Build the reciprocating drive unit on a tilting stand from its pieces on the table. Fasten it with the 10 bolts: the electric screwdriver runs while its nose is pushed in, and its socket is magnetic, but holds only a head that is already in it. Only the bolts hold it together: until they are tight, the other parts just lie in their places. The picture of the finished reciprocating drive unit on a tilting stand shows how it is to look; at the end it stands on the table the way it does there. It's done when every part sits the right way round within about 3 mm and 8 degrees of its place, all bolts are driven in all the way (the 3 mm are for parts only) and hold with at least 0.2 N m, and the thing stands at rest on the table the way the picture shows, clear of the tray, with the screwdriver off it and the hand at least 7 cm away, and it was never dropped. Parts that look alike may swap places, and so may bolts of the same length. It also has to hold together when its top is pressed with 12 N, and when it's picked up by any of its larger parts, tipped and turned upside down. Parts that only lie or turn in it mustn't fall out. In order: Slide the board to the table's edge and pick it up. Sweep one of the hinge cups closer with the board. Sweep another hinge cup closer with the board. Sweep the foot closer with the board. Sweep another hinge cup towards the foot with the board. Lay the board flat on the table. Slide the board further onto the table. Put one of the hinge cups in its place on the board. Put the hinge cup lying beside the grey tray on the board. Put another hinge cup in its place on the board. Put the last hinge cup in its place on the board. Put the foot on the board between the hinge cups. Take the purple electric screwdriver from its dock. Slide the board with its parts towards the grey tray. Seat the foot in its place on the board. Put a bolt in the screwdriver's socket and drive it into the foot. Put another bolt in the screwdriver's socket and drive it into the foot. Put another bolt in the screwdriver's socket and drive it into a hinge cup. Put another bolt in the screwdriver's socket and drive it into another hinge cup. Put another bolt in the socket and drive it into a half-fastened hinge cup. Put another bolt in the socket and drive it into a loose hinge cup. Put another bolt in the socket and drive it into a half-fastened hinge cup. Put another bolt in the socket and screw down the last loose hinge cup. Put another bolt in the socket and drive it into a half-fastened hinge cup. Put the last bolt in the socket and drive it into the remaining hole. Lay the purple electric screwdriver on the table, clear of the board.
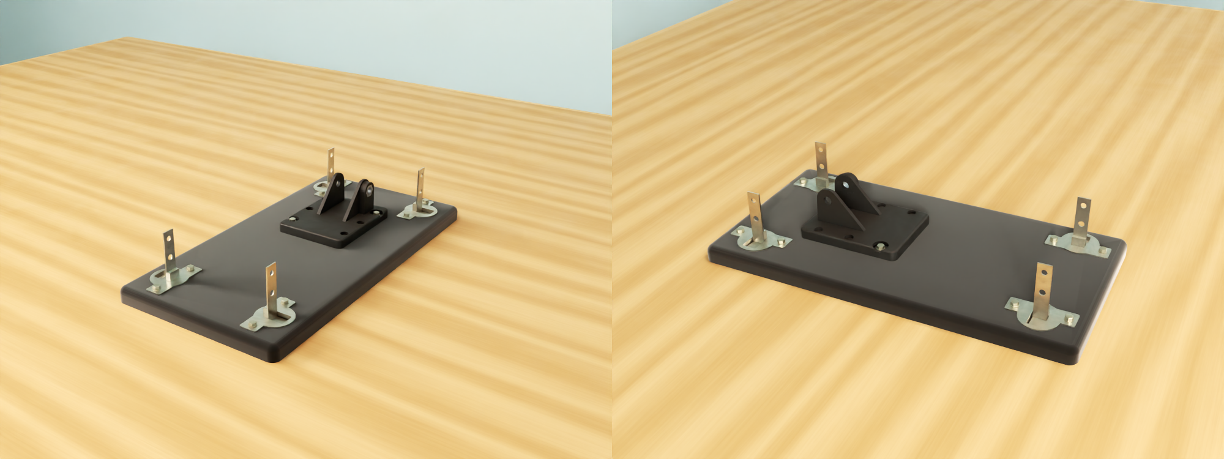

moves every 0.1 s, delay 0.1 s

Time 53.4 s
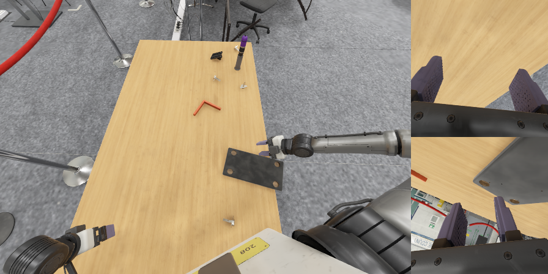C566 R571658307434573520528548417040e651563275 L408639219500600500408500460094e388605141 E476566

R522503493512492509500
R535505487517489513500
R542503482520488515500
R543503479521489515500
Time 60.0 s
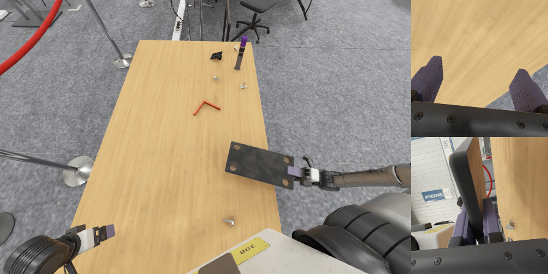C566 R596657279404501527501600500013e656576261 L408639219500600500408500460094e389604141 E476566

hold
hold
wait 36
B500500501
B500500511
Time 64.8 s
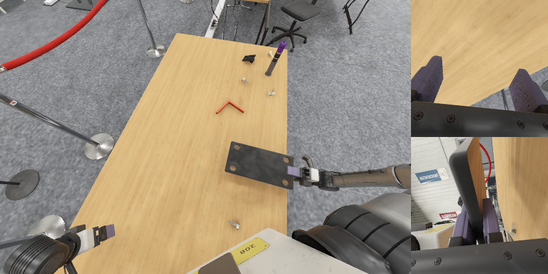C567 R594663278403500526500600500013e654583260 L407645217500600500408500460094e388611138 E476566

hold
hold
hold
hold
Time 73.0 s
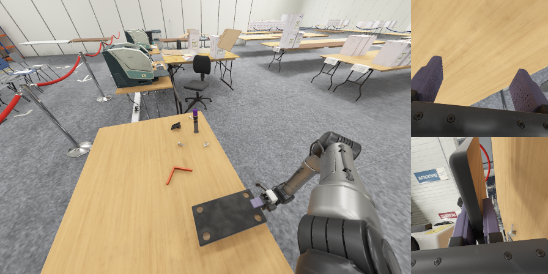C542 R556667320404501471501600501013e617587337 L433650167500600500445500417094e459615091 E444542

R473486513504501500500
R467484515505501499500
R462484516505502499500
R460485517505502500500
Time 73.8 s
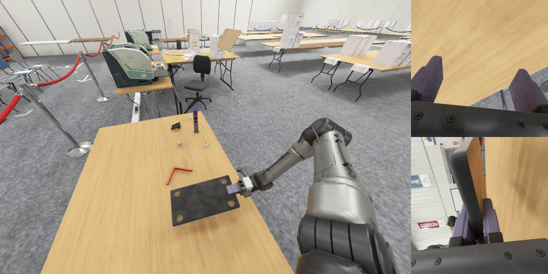C542 R525656334403514478510598518013e609578344 L433650167500600500445500417094e459615091 E444542

R463487520505503500500
R463485519505504501500
R462483518504504501500
R462481518504504501500
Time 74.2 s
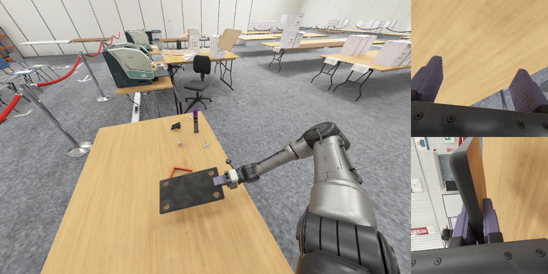C542 R508650342403519485515596525013e611584342 L433650167500600500445500417094e459615090 E444542

R463479518504504501500
R465478517504504501500
R466477517504504501500
R466477517504505501500
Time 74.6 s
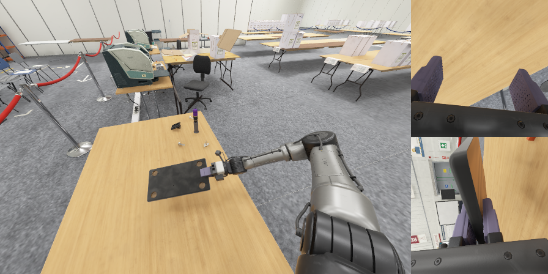C542 R493642349403523492520593530013e609592342 L433650167500600500445500417094e459615091 E444542

R466477518504505501500
R469477517503504501500
R471476516503503502500
R472474515503503502500
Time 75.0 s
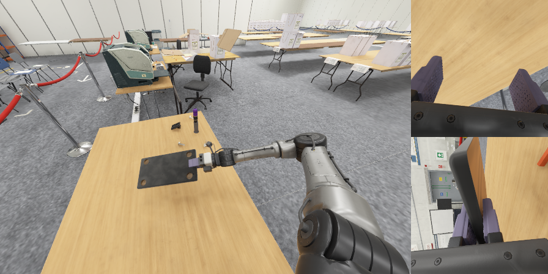C542 R482633356403525499523591533013e603594344 L433650167500600500445500417094e459615091 E444542

R472472514504504501500
R472469514504505501500
R472466513504505502500
R473463513504504502500
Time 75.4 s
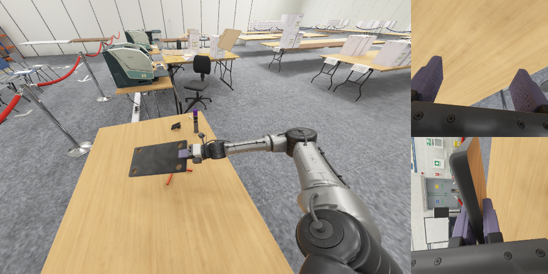C542 R469621362404527509528589537013e593591350 L433650167500600500445500417094e459615091 E444542

R474461512504504502500
R477461514503505502500
R480464514502506501500
R487472517500508499500
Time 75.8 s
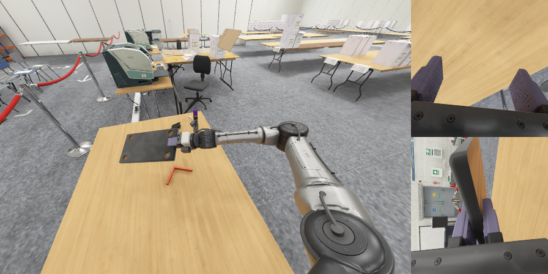C542 R459606367406528517533586538013e584586353 L433650167500600500445500417094e459615090 E444542

R495482521497509498500
R503493526494511497500
R509500530493513495500
R513503530492513494500
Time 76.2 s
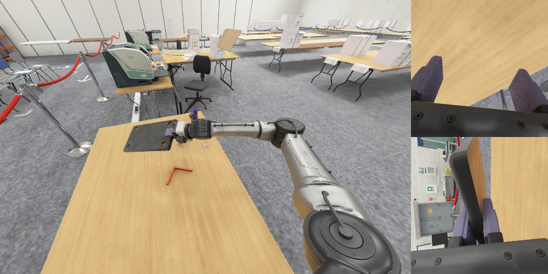C542 R459602377413538530546585524013e581584354 L433650167500600500445500417094e459615091 E444542

R516503529491513495500
R517503528491514495500
R518502527491515495500
R519502525491515495500
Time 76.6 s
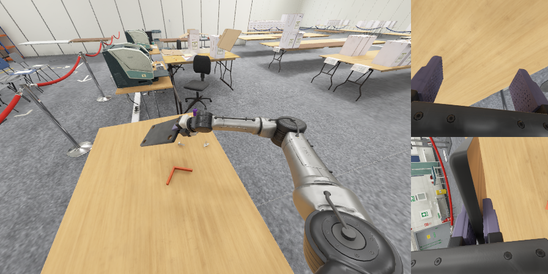C542 R467605389426553541558581500013e581582355 L433650167500600500445500417094e459615091 E444542

R520502523491514496500
R522502522491514496500
R524502521491514496500
R524501519491514496500
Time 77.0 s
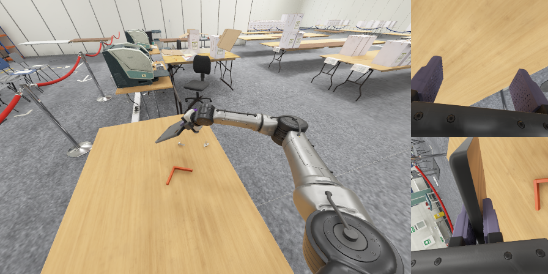C542 R476606399441566546563574475013e582581354 L433650167500600500445500417094e459615091 E444542

R525501517491515496500
R525500515491515496500
R526500514491514496500
R527499512491514496500
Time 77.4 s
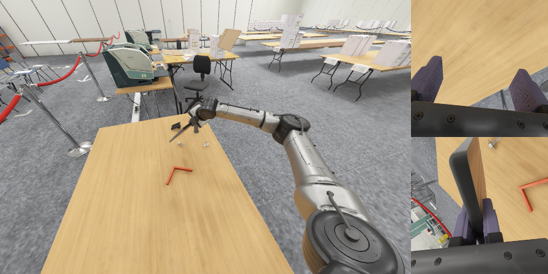C542 R487607406457578546560562450013e583579354 L433650167500600500445500417094e459615091 E444542

R527499509491515496500
R527498507491515497500
R528498506490514497500
R530497505490514497500
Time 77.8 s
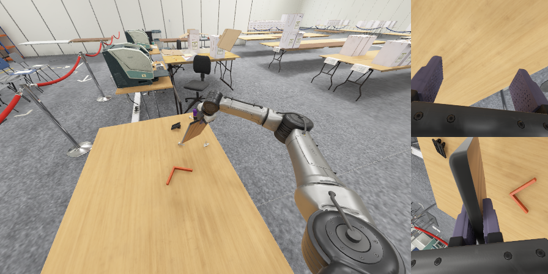C542 R500607409473588540551548429013e585578354 L433650167500600500445500417094e459615091 E444542

R529497503491514497500
R527497502491513497500
R524498502491512497500
R519498507492510497500
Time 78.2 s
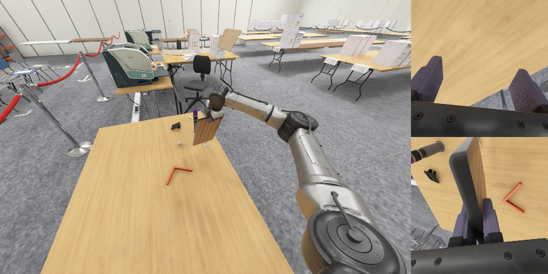C542 R511607410484594531539535415013e587577353 L433650167500600500445500417094e459615091 E444542

R511498513495508498500
R502499519498505499500
R495501523
R491502526
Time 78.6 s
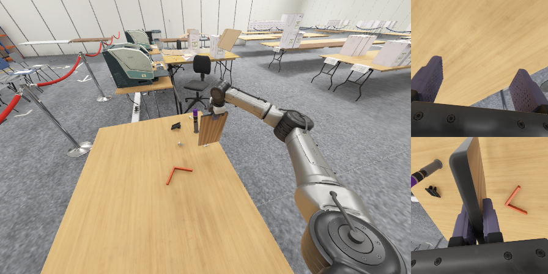C542 R514607416490596525531527409013e584577354 L433650167500600500445500417094e459615091 E444542

R490502528
R490502528
R489502528
R489502527
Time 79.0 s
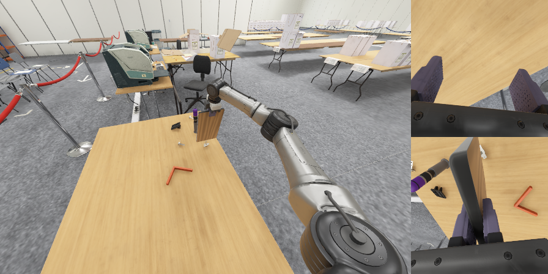C542 R510609427490596525531527409013e572578357 L433650167500600500445500417094e459615091 E444542

R490501525
R494501519
R497499513
R498499507
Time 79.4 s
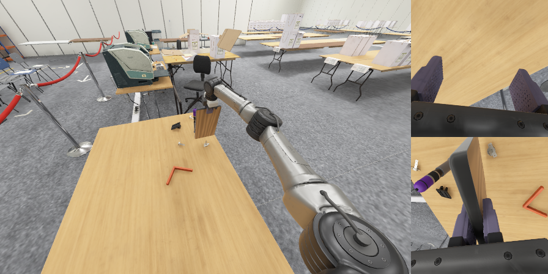C542 R507610437490596525531527409013e558577357 L433650167500600500445500417094e459615090 E444542

hold
hold
hold
R500498501500500499500
R500498501
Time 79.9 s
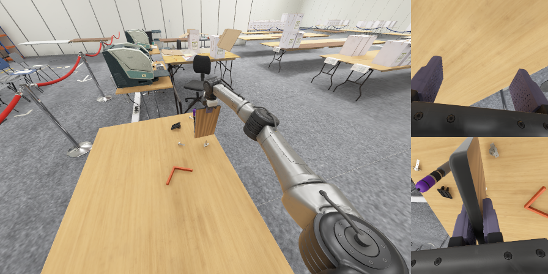C542 R507610438490596525531527409013e554576357 L433650167500600500445500417094e459615091 E444542

R500498501501500500500
hold
hold
hold
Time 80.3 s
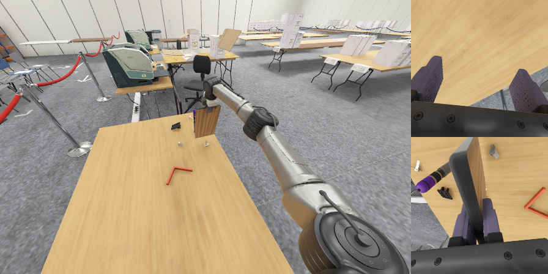C542 R507610438491596525531527409013e554576357 L433650167500600500445500417094e459615091 E444542

hold
hold
R500499500501500499500
hold
hold
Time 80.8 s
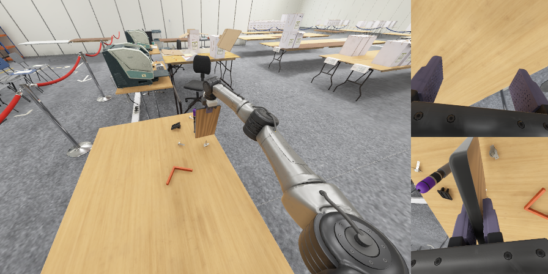C542 R507610438492596526532527409013e554576357 L433650167500600500445500417094e459615091 E444542

hold
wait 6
R499498501
hold
hold
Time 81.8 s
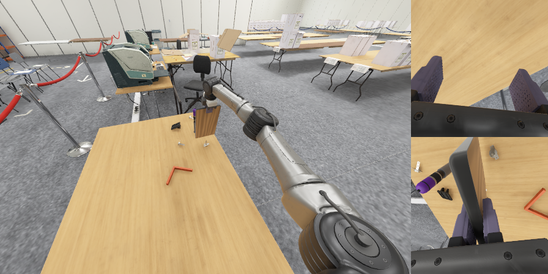C542 R507610438492596526531527409013e554576357 L433650167500600500445500417094e459615091 E444542

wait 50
R500500500
R500503500
R501504501
R500503501
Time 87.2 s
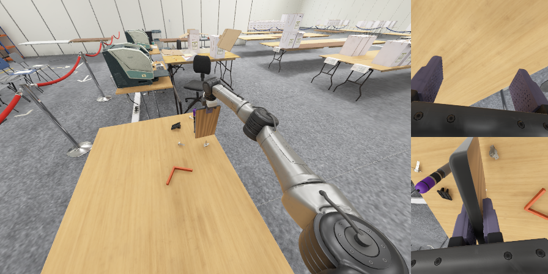C542 R507611438492596526532527409013e554577357 L433650167500600500445500417094e459615091 E444542

R500503501
R500504501
R501504500
R500504500
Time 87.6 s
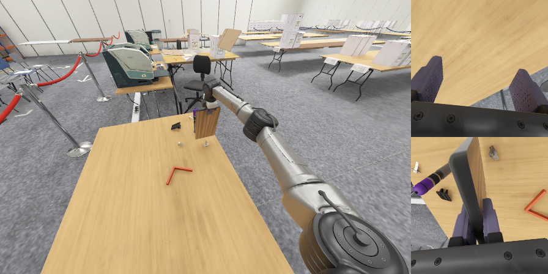C542 R507613438492596526531527409013e555578357 L433650167500600500445500417094e459615091 E444542

R500504501
R499504501
R500503500
R500504500
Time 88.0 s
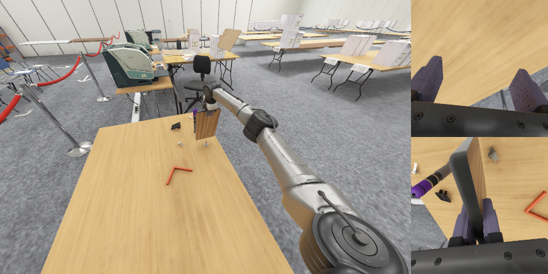C542 R507616438492596526531527409013e555579357 L433650167500600500445500417094e459615091 E444542

R500504501
R499504500
R499504500e501499500
R500504501 Le500500500
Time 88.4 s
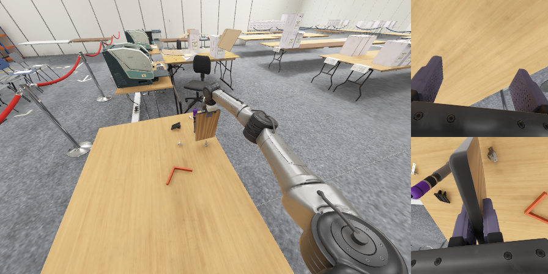C542 R507618438492596526531527409013e555580357 L433650167500600500445500417094e459615091 E444542

R500504501e500500500
R500505501 Le499503500
R500503501e501499501
R500506500
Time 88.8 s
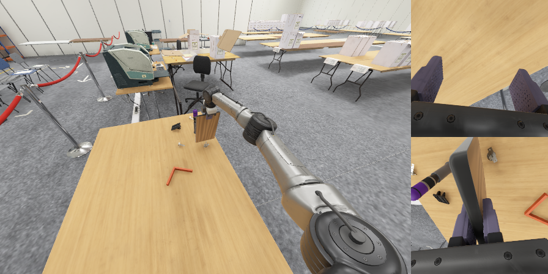C542 R503623433492596526531527409013e551584352 L428653162500600500444500417094e455617086 E444542

R501502501
R500505501
R500504501
R499504500
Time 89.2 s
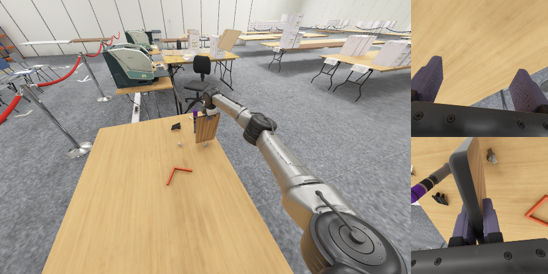C542 R504625433492596526531527409013e551584352 L428652162500600500444500417094e455617086 E444542

R500503500
R500503501
R500504501
R499504501
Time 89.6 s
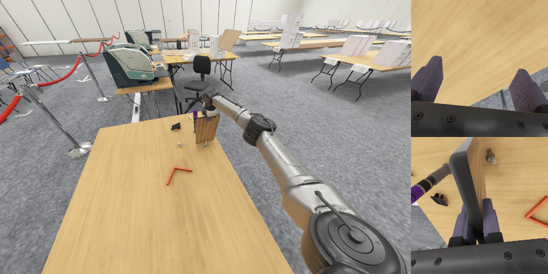C542 R504628433492596526531527409013e551585352 L428652162500600500444500417094e455617086 E444542

R500502501
hold
hold
hold
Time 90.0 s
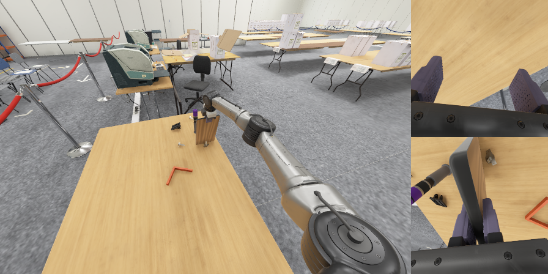C542 R504629433492596526531527409013e551585351 L428652162500600500444500417094e455617086 E444542

hold
R500498500
R500498498
R501499497
R502499495
R502498492
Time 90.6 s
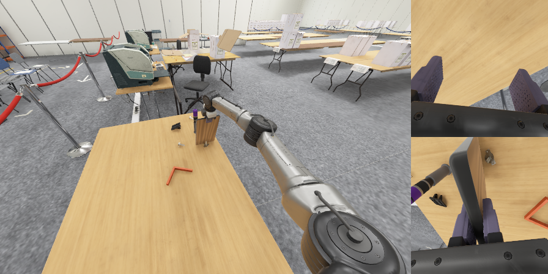C542 R504629432492596526531527409013e554586352 L428652162500600500444500417094e455617086 E444542

R503498490500500501500
R505499488
R505499486
R505499485500500500500
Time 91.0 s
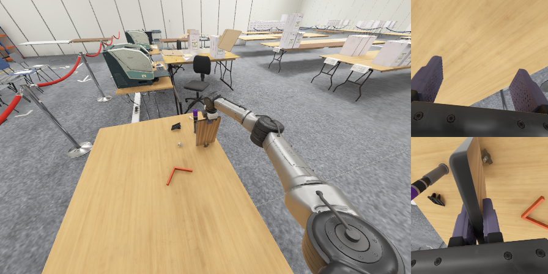C542 R505629428491596526531528409013e561586351 L428652162500600500444500417094e455617086 E444542

R505499484
R506498483
R507498480
R508499479
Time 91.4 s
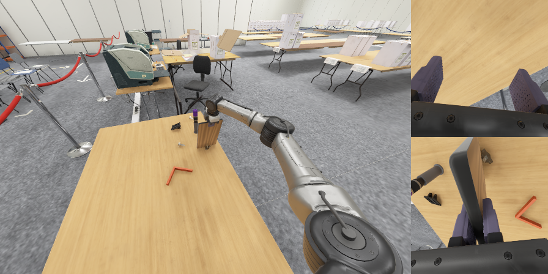C542 R507629421491596527530528409013e570586350 L428652162500600500444500417094e455617086 E444542

R508500478
R508500478
R508499477
R508499477
